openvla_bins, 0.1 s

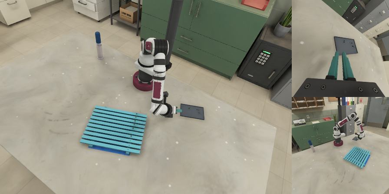R 190 80 1072, 57 10 81, 82 1 -58, 11. Camera 902, 9 -65 -75

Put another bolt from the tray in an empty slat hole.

142 122 134 144 120 144 35
